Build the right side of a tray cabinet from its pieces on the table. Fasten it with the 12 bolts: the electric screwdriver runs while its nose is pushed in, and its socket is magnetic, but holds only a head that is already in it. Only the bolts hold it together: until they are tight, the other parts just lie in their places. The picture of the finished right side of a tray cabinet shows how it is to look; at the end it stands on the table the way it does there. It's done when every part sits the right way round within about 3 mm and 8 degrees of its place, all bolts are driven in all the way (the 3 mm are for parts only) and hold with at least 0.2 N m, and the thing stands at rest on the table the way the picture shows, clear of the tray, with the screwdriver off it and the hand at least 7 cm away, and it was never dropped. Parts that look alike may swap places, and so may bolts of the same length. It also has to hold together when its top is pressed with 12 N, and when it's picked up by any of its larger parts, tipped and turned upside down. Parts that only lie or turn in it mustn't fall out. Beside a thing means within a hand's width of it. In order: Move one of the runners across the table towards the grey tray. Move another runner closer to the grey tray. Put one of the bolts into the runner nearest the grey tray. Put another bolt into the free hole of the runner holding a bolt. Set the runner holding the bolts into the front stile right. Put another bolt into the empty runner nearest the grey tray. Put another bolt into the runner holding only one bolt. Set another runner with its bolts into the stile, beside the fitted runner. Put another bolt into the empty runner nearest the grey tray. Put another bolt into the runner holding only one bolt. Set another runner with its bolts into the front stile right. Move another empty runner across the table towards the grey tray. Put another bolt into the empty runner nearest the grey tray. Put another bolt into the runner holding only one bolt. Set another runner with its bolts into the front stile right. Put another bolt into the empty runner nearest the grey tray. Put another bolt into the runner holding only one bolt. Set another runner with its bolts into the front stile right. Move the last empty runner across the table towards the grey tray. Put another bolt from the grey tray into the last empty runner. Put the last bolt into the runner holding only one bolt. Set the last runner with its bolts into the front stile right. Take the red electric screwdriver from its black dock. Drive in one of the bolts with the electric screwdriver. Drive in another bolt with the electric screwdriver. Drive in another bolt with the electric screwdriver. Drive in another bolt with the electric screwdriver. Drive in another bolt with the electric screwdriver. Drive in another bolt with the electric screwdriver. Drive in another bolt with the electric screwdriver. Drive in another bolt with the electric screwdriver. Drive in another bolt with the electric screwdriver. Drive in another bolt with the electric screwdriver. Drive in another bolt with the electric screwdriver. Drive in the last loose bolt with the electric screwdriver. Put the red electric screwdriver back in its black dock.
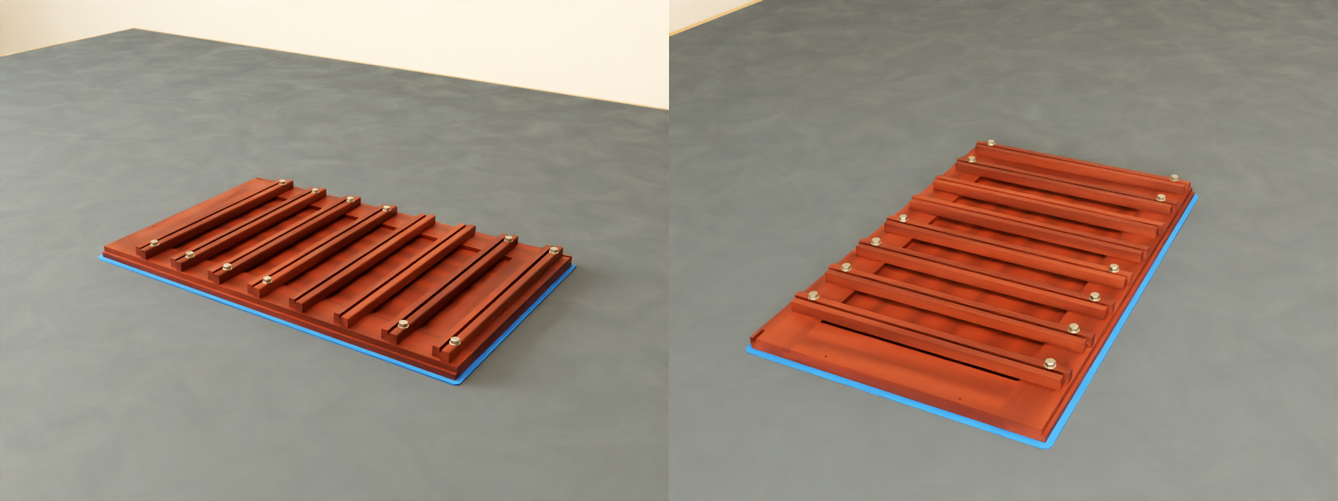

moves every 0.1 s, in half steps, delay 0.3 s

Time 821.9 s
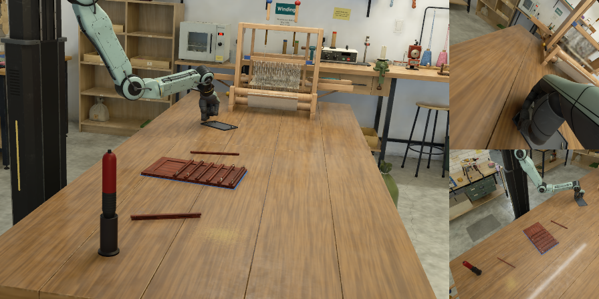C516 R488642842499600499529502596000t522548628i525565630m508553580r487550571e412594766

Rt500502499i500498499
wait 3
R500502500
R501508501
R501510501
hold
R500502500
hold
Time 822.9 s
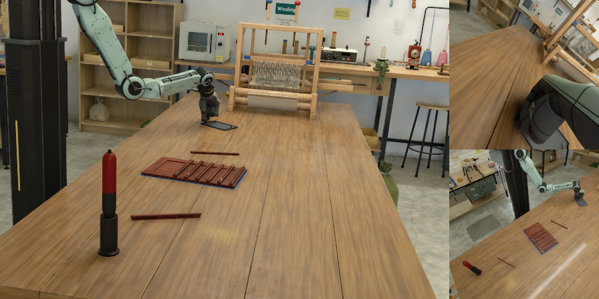C516 R488644843499600498529502596000t522549628i525564630m508553580r487550571e412594767

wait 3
R503500497
R507500496
R510500493
R511500495
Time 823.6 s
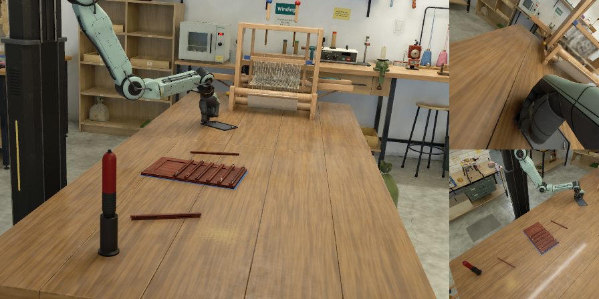C516 R488644843499600499529502596000t522549628i525564630m508553580r487550571e412594767

R511498495
R511498495
R511500495
R511500495
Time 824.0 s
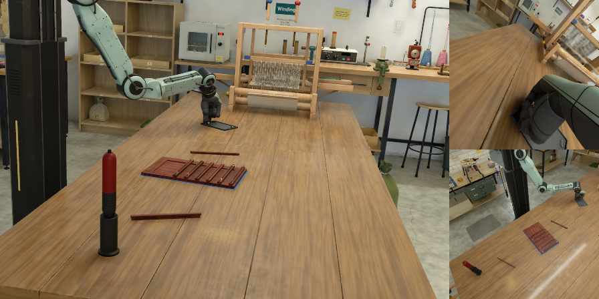C516 R491644841499600499529502596000t522549628i525564630m508553580r487550571e414593767

R513500493
R512498492
R512500492
R511500495
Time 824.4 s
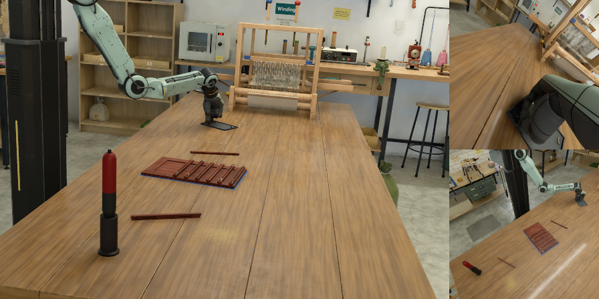C516 R493644840499600499529502596000t522549628i525564630m508553580r487550571e415593767

R510498496
R509494495
R513488493m500500501
R521484491t500499500i500501500m500500503r500499503
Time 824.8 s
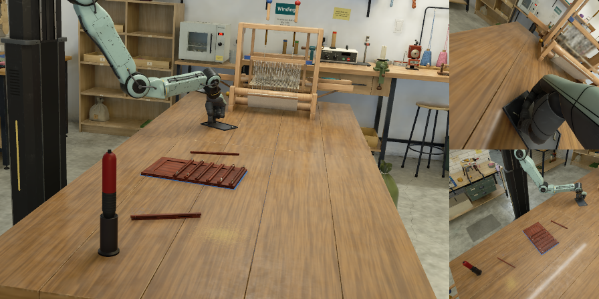C516 R495644839499600499529502596000t522549628i525564630m508553580r487550571e417592767

R527486491t500496501i499504501m500497506r500499507
R529492489t500494501i499506501m500498506
R520496492m500499505r500500505
R510498496i500502500
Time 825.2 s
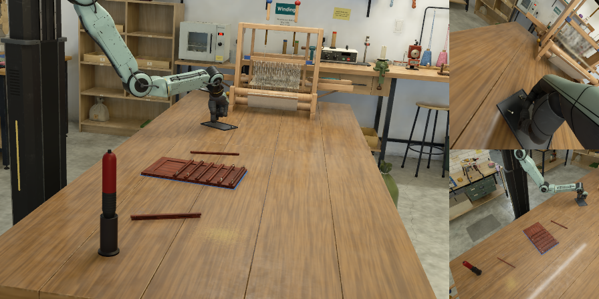C516 R500641837499600499529502596000t522547628i525566630m508552583r487549574e420590767

R501500499m500501502
Rm500501502
hold
hold
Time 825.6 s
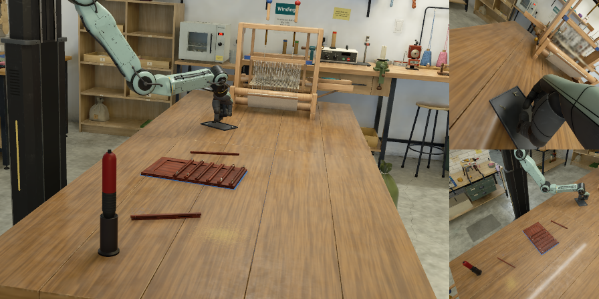C516 R503641836499600499529502596000t522543629i524570631m508551587r487549579e423588767

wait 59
R497498500500498500500
R489494500499490501500t500501500i500499500
R477488499499480501500t500502500i500497500
R463482502500464500500t500505500i500495500
R452484502500452500500i500495500
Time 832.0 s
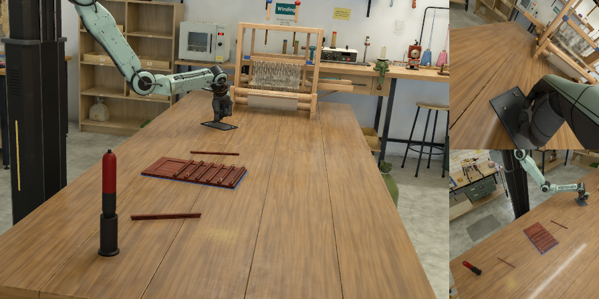C516 R503641836499600499529502596000t522542629i524570631m508552589r487549579e422588767

R453496500501452501500t500504500i501495500
R462510500501460501500t500504500
R477524499500476503500t500501499i500498499
R492528500t501503498i501496497m500500497r500500497
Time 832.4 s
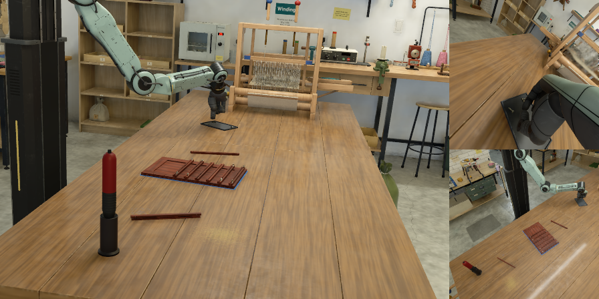C516 R494637836500600498499502600000t522547629i525565631m508552589r487549579e423588767

R497518500m500500496r500500496
Ri501496498
Rm500500496r500500497
Rm500500496r500500497
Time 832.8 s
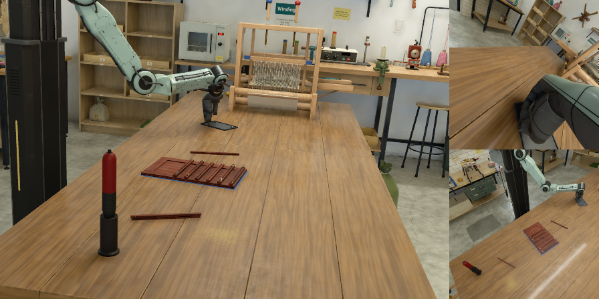C516 R489642836499600498484502599000t522548628i525564631m508552588r487549579e423588768

Rr500501497
Rm500501497r500501497
hold
hold
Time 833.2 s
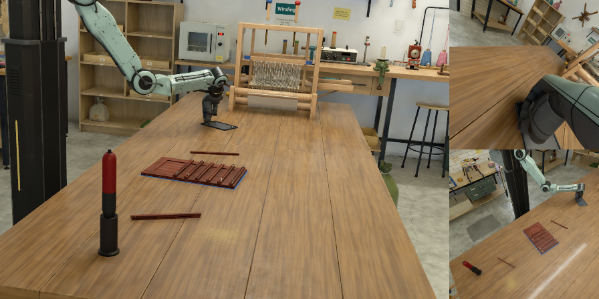C516 R489642836499600498484502599000t522548628i526563630m508552583r487549574e423588768

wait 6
R500504500
R500510500
R500510500
hold
